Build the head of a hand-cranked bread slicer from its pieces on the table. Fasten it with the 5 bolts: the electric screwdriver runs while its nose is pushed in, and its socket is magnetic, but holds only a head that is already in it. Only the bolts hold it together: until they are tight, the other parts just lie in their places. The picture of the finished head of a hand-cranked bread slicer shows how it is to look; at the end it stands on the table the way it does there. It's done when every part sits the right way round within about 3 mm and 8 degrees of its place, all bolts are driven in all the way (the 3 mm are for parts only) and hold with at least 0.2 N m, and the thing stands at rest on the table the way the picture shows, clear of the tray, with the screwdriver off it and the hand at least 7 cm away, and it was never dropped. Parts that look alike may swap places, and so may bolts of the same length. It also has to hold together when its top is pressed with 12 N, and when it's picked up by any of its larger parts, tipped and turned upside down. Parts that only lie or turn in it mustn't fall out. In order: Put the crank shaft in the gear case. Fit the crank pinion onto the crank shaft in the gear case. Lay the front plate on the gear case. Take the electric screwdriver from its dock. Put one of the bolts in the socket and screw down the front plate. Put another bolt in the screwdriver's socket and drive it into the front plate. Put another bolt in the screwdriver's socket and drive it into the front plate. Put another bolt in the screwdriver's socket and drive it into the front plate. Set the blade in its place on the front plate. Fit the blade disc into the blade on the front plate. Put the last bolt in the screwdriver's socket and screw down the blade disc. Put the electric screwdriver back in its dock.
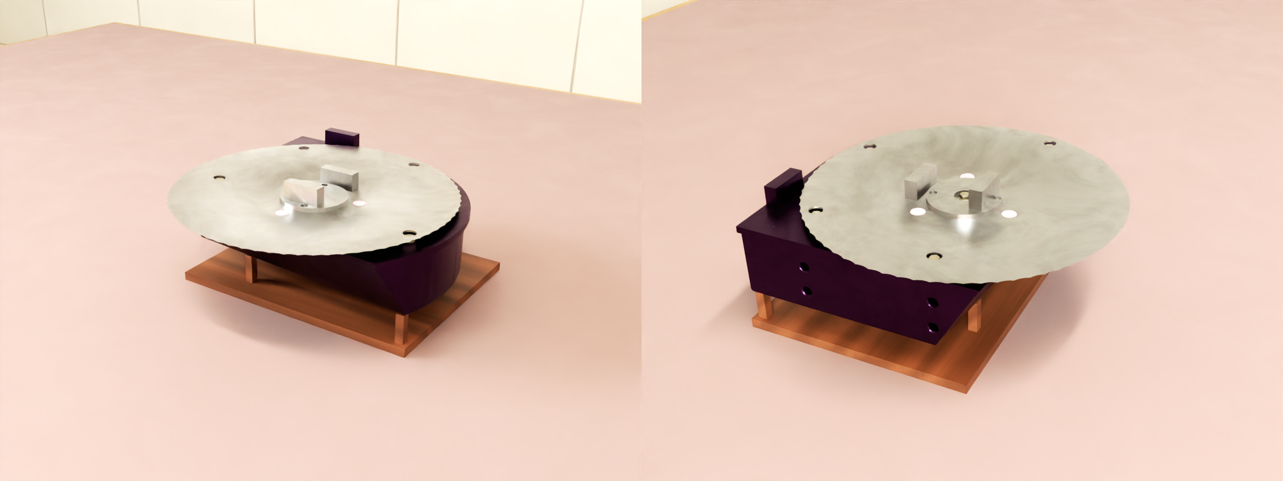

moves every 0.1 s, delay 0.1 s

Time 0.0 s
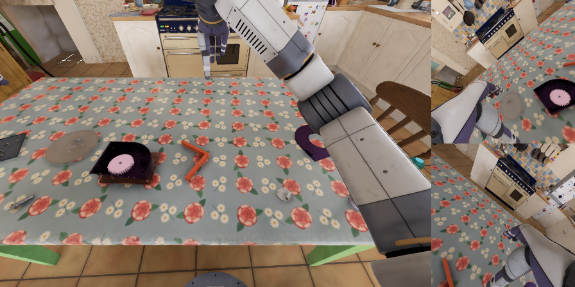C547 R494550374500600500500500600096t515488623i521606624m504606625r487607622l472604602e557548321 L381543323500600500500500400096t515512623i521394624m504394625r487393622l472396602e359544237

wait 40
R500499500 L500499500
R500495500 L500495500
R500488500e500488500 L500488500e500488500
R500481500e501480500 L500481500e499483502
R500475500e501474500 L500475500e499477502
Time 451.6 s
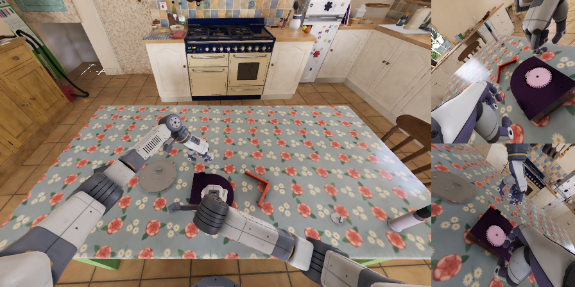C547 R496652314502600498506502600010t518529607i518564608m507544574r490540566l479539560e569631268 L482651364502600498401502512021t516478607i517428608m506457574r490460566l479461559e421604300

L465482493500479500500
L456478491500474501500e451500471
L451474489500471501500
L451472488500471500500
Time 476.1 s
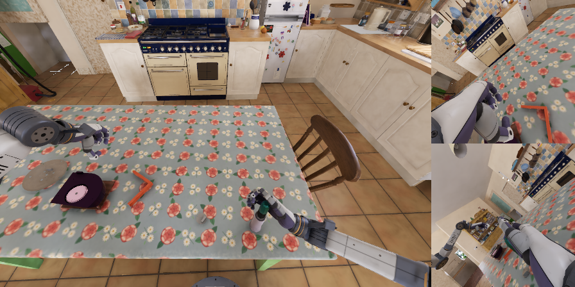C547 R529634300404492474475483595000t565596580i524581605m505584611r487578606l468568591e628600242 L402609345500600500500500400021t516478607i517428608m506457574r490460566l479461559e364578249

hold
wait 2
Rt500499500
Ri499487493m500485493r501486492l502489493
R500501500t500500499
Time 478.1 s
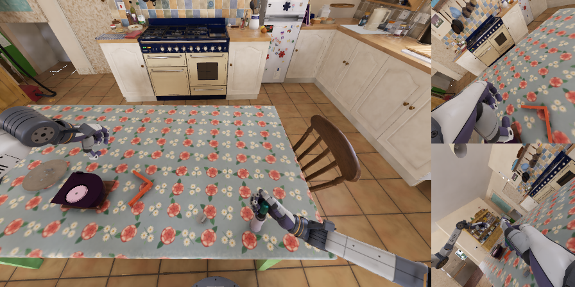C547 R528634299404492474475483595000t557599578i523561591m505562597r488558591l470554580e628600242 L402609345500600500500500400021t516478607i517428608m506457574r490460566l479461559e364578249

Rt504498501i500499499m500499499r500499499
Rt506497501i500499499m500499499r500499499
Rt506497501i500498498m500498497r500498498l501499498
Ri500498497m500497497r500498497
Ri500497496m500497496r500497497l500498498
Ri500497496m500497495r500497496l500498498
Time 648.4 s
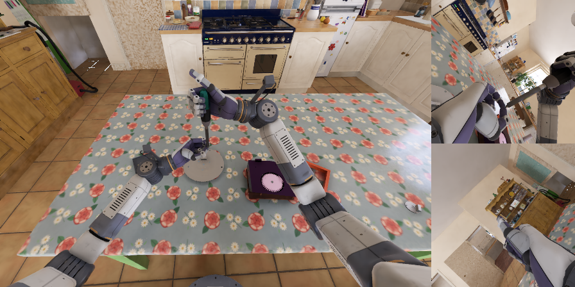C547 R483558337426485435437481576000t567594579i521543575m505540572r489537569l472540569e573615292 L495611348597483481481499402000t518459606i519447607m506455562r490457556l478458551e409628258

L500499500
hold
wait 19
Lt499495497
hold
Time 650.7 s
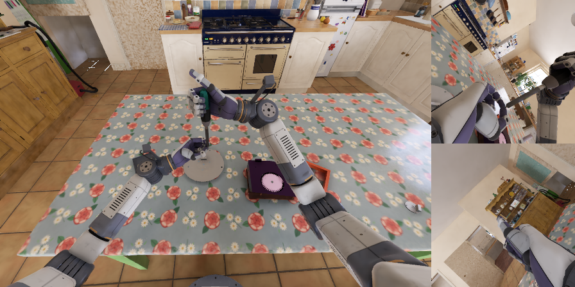C547 R483558337426485435437481576000t567594579i521543575m505540572r489537569l472540569e573615292 L495610348597483481481499402000t518459606i519447607m506455562r490457556l478458551e409628259

hold
Lt500495497
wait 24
L500501499
L500504499
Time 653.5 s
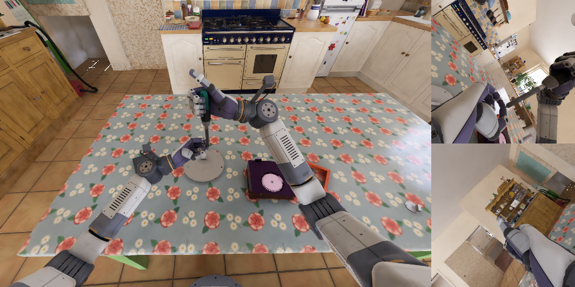C547 R483558337426485435437481576000t567594579i521543575m505540572r489537569l472540569e573615292 L495611348597483481481499402000t518459606i519447607m506455562r490457556l478458551e409628259

L499505500
L499505501
hold
hold
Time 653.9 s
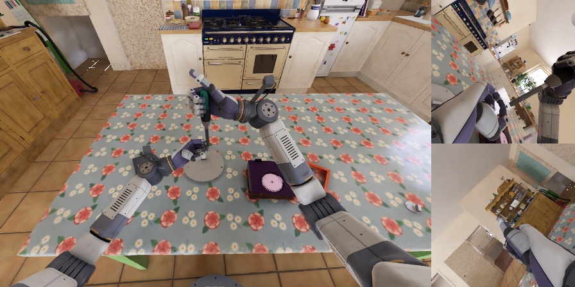C547 R483558337426485435437481576000t567594579i521543575m505540572r489537569l472540569e573615292 L495612348597483481481499402000t518459606i519447607m506455562r490457556l478458551e410628258

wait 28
Lt501495497
hold
hold
hold
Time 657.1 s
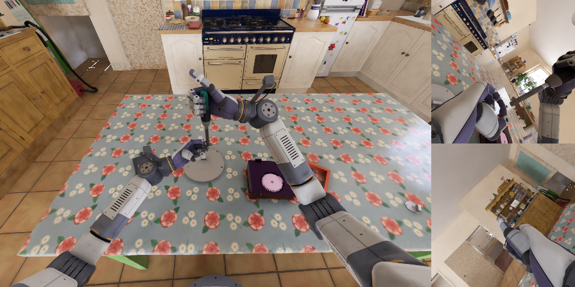C547 R483558337426485435437481576000t567594579i521543575m505540572r489537569l472540569e573615292 L495613348597483481481499402000t518459606i519447607m506455562r490457556l478458551e410628258

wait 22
L501498499500503500500
L501497499500506500500
L500496500500507500500
L500497500500506500500
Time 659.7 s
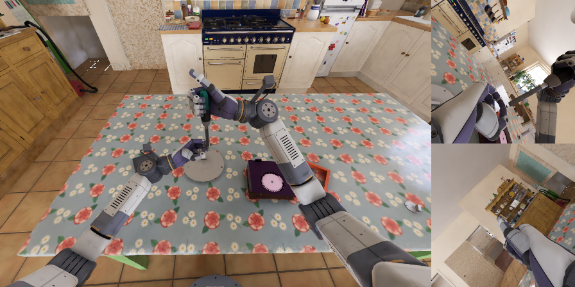C547 R482558337426485435437481576000t567594579i521543575m505540572r489537569l472540569e573615292 L495612347596483476476499403000t518459606i519447607m506455562r490457556l478458551e410628260

L500498500
L500498499
L500498499
L501498500
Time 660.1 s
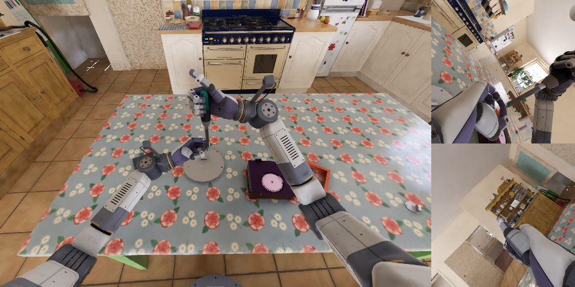C547 R483558337426485435437481576000t567594579i521543575m505540572r489537569l472540569e573615292 L495611347595483472472499404000t518459606i519447607m506455562r490457556l478458551e410627262

hold
L500498501
L500498500
hold
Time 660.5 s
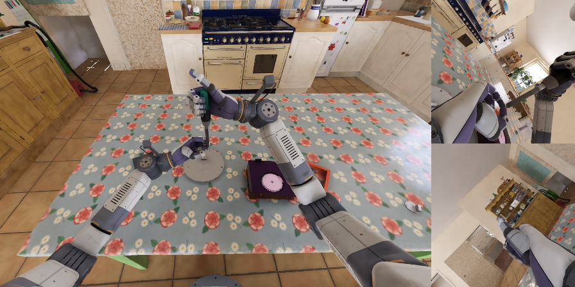C547 R482558337426485435437481576000t567594579i521543575m505540572r489537569l472540569e573615292 L495610347595483472472499404000t518459606i519447607m506455562r490457556l478458551e410627262

hold
hold
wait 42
L500501500
L500503500
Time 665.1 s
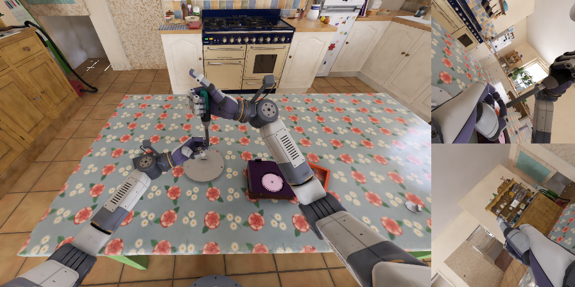C547 R482558337426485435437481576000t567594579i521543575m505540572r489537569l472540569e573615292 L495610347595483472472499404000t518459606i519447607m506455562r490457556l478458551e410627262

L500505500
L500506500
hold
hold
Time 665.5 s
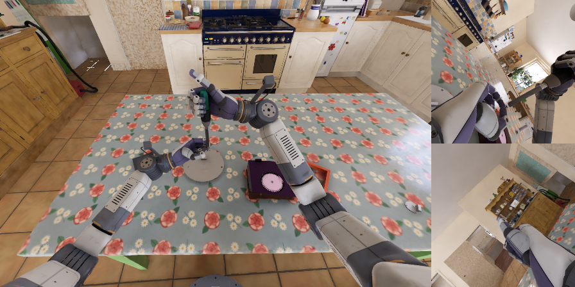C547 R483559337426485435437481576000t567594579i521543575m505540572r489537569l472540569e573615292 L495612348595482472472499404000t518459606i519447607m506455562r490457556l478458551e411627262

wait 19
Lt501495498
hold
hold
hold
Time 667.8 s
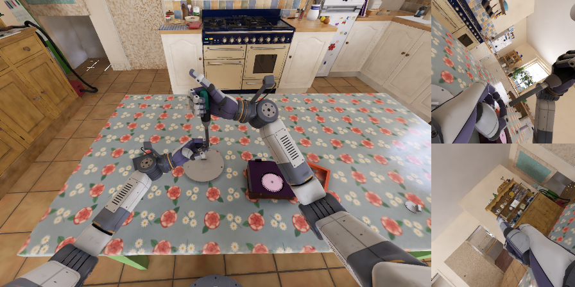C547 R483558337426485435437481576000t567594579i521543575m505540572r489537569l472540569e573615292 L495612348595483473472499404000t518459606i519447607m506455562r490457556l478458551e411627262

hold
hold
hold
Lt500494497i501507496
hold
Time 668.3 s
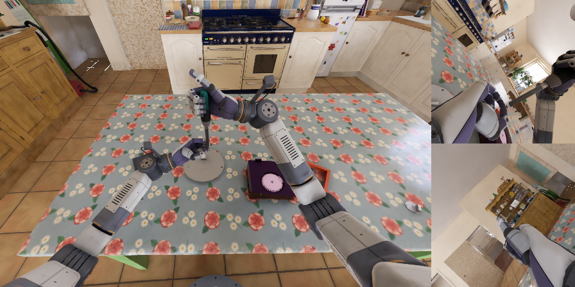C547 R483558337426485435437481576000t567594579i521543575m505540572r489537569l472540569e573615292 L495612348595483473472499404000t519459606i519447607m506455562r490457556l478458551e411627262

hold
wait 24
L501500500500499500500
L501499499500495500500
L500498498500492500500
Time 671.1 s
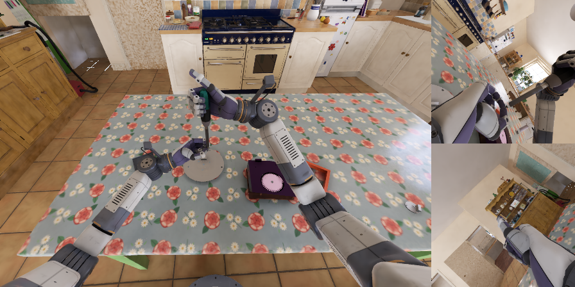C547 R483558337426485435437481576000t567594579i521543575m505540572r489537569l472540569e573615292 L495612348595483473472499404000t519459606i519447607m506455562r490457556l478458551e411627262

L499497498500491500500
L500497499500493500500
L500497500
hold
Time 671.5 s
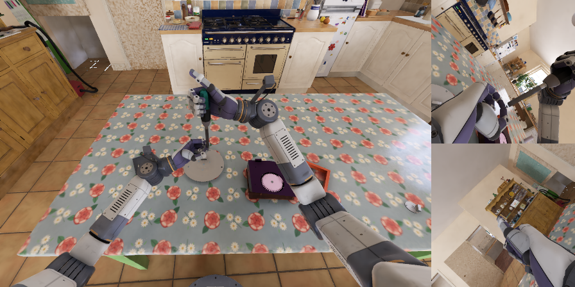C547 R483558337426485435437481576000t567594579i521543575m505540572r489537569l472540569e573615292 L495611348597483484483499401000t519459606i519447607m506455562r490457556l478458551e410628257

L500499500
L501498499
hold
L500498500t500493496
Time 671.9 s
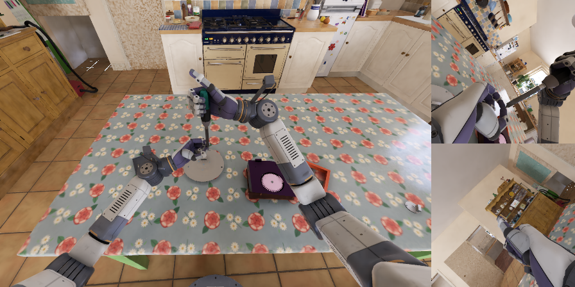C547 R483558337426485435437481576000t567594579i521543575m505540572r489537569l472540569e573615292 L495611348597483484484499401000t518459606i519447607m506455562r490457556l478458551e410628257

hold
hold
hold
hold
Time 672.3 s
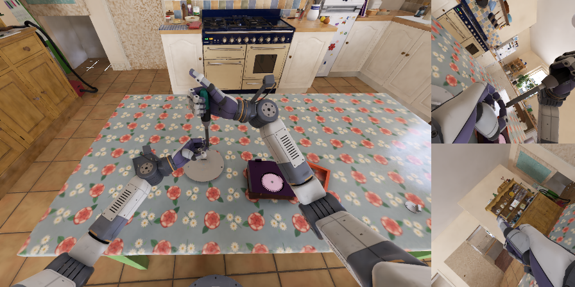C547 R483558337426485435437481576000t567594579i521543575m505540572r489537569l472540569e573615292 L495610348597483484484499401000t517459606i519447607m506455562r490457556l478458551e410628257

hold
hold
Lt502493496
hold
hold
hold
hold
hold
hold
hold
hold
hold
hold
Li501506496
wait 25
L500502500
L500504500
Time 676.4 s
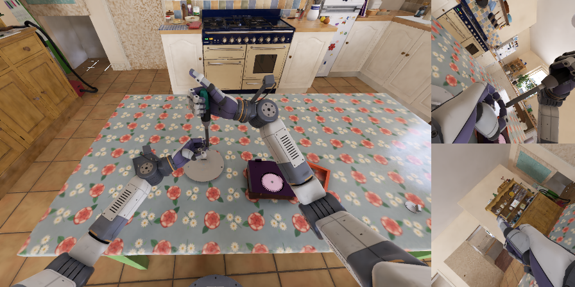C547 R482558337426485435437481576000t567594579i521543575m505540572r489537569l472540569e573615292 L495610348597483484484499401000t518459606i519447607m506455562r490457556l478458551e410628257

L500506500i501506497
L500505500
L500503499
hold
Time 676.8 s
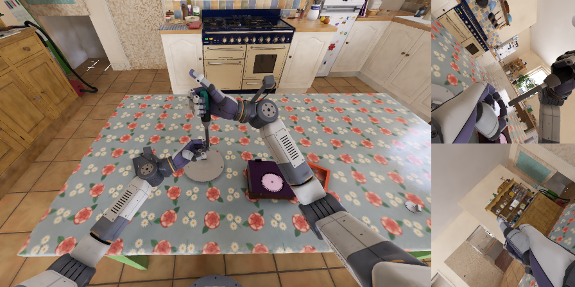C547 R483559337426485435437481576000t567594579i521543575m505540572r489537569l472540569e573615292 L495612348597483484484499401000t518459606i519447608m506455562r490457556l478458551e411629257

hold
L499500500
hold
hold
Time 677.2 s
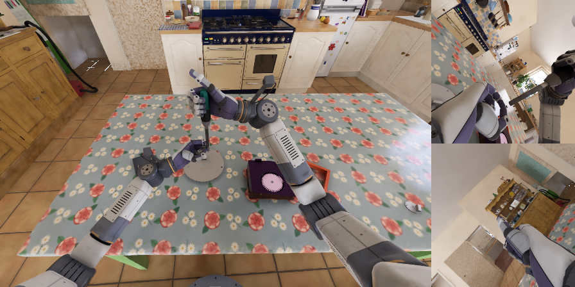C547 R483559337426485435437481576000t567594579i521543575m505540572r489537569l472540569e573615292 L495612347597483484484499401000t518459606i519447608m506455562r490457556l478458551e411629256

hold
hold
hold
hold
hold
hold
hold
hold
hold
hold
hold
hold
hold
hold
hold
Lt501493495
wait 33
L500499501500502500500
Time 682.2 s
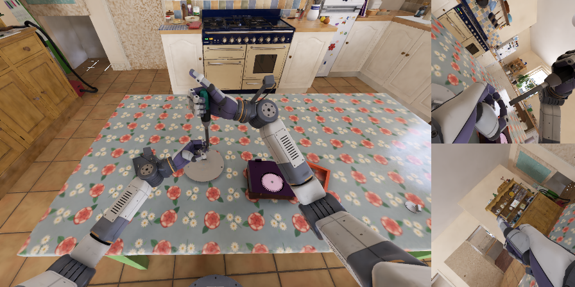C547 R483558337426485435437481576000t567594579i521543575m505540572r489537569l472540569e573615292 L495612347597483484484499401000t518459606i519447608m506455562r490457556l478458551e411629256

L500497501500504500500
L500495502500505500500
L500496502500505500500
L500496501500504500500
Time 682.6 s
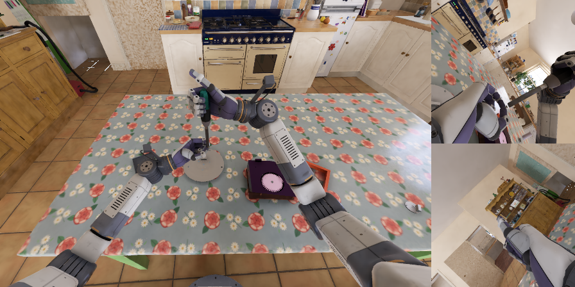C547 R483558337426485435437481576000t567594579i521543575m505540572r489537569l472540569e573615292 L495611348596483479478499402000t518459606i519447608m506455562r490457556l478458551e410628259

L500497499
hold
hold
L500499500
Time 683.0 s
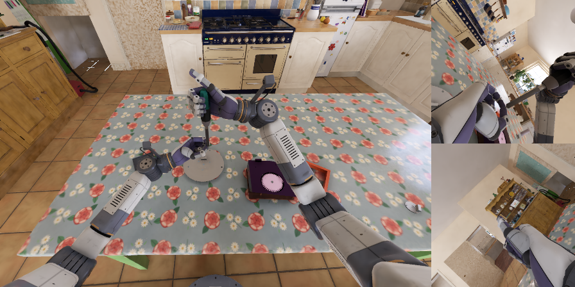C547 R483558337426485435437481576000t567594579i521543575m505540572r489537569l472540569e573615292 L495610348596483476476499403000t518459606i519447608m506455562r490457556l478458551e410627261

L500498500
hold
L501497499
hold
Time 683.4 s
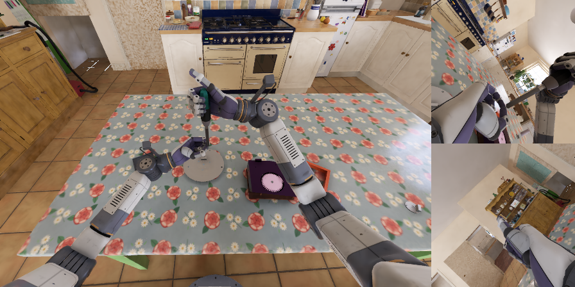C547 R483558337426485435437481576000t567594579i521543575m505540572r489537569l472540569e573615292 L495610348596483476476499403000t518459606i519447608m506455562r490457556l478458551e410627261

hold
L500499500
hold
hold
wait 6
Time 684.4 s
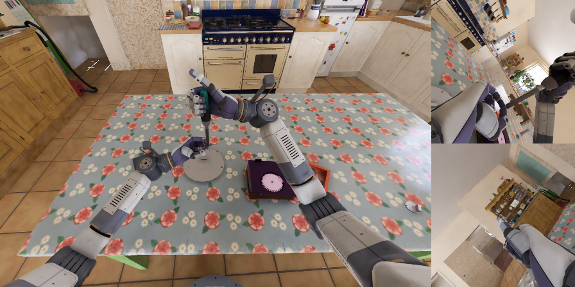C547 R482558337426485435437481576000t567594579i521543575m505540572r489537569l472540569e573615292 L495610348596483476476499403000t518459606i519447608m506455562r490457556l478458551e410627261

hold
hold
hold
hold
hold
hold
hold
hold
hold
hold
hold
hold
hold
hold
hold
hold
Li501506496
hold
hold
hold
hold
hold
hold
hold
hold
hold
hold
hold
hold
Lt502493496
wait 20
L500499500500496500500
L500499499500492500500e496501491
L500499499500490500500
L500500499500490500500
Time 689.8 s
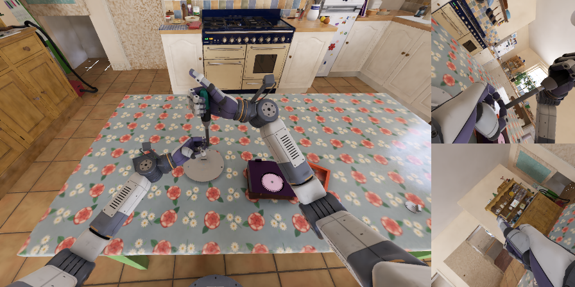C547 R482558337426485435437481576000t567594579i521543575m505540572r489537569l472540569e573615292 L495609348597482482481499402000t518459606i519447608m506455562r490457556l478458551e409628259

L501500499500491500500
L501500499500491500500
L500500499500490501500
L500499499500490501500
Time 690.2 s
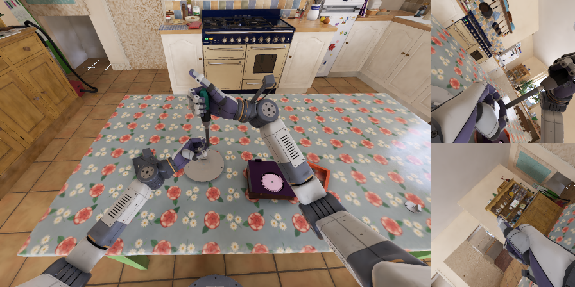C547 R483559337426485435437481576000t567594579i521543575m505540572r489537569l472540569e573615292 L495609348598482495495499400000t518459606i519447608m506455562r490457556l478458551e409629254

L500499499500490500500
L501500498500491500500
L501500498500491500500
L500500499500491500500
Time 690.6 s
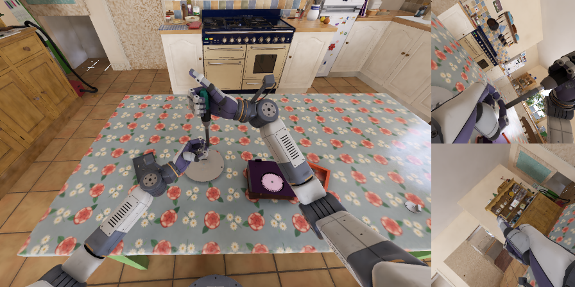C547 R483558337426485435437481576000t567594579i521543575m505540572r489537569l472540569e573615292 L495609348598483509509499400000t518459606i519447608m506455562r490457556l478458551e408629251

L501500499500490500500
L501499499500490500500
L501499499500491500500t502494497
L500500499500491500500
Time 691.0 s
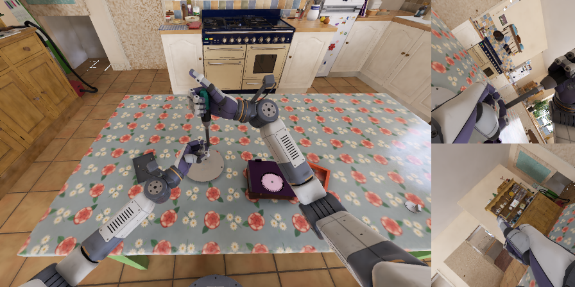C547 R483558337426485435437482576000t567594579i521543575m505540572r489537569l472540569e573615292 L495609349596483523523499403000t518459606i519447608m506455562r490457556l478458551e403626251

L500500499500491500500
L501500499500491500500
L501500499500490500500
L501500498500491500500
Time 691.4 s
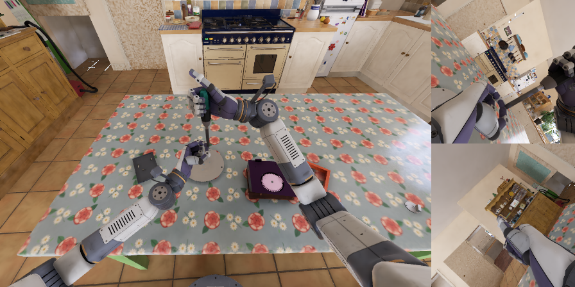C547 R483558337426485435437482576000t567594579i521543575m505540572r489537569l472540569e573615292 L495609349592483536536499407000t518459606i519447608m506455562r490457556l478458551e402625253

L501500499500495500500
hold
L500499500
hold
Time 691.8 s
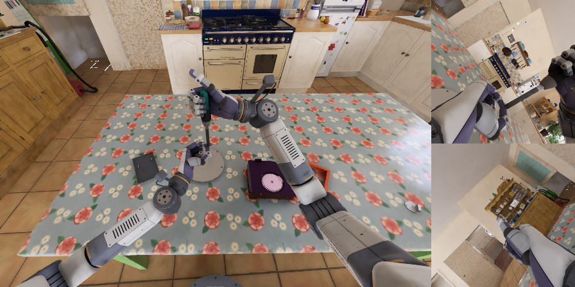C547 R483558337426485435437482576000t567594579i521543575m505540572r489537569l472540569e573615292 L495610349589483543544499410000t518459606i519447608m506455562r490457556l478458551e403626252

hold
hold
hold
hold
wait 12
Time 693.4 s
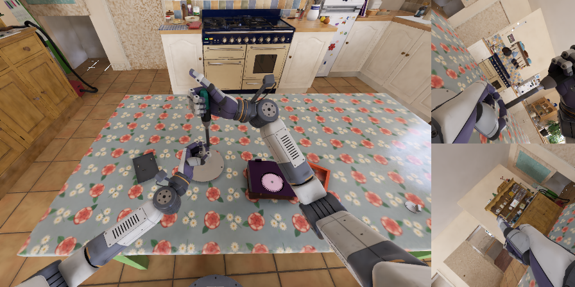C547 R483558337426485435437482576000t567594579i521543575m505540572r489537569l472540569e573615292 L495609349589483543544499410000t518459606i519447608m506455562r490457556l478458551e403626252

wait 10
Li502507495
hold
hold
hold
hold
